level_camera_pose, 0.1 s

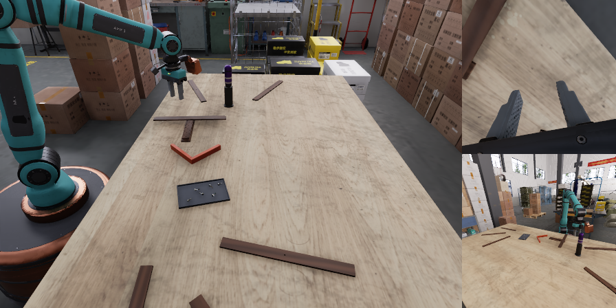R -251 498 1164, 1 100 0, -78 1 62, 46. Base. Camera 572, -1 58 82, 100 1 0
R437625541501600500422501562046 B500500500

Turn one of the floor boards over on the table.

R442624551500600501405500530046
